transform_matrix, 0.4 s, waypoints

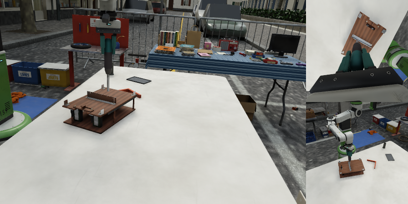R 749 -314 1072, 1 -1 -100, -93 -37 -1, 32. Base. Camera 1051 -1331 1266, -9 93 -36, 99 13 7
matrix: 0.372 -0.928 0.008 0.749 -0.928 -0.372 -0.007 -0.314 0.009 -0.005 -1.000 1.072; gripper: 0.032
base: 0.000 0.000 0.000

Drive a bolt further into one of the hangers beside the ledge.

matrix: 0.371 -0.929 0.005 0.674 -0.929 -0.371 -0.004 -0.289 0.006 -0.003 -1.000 1.065; gripper: 0.000
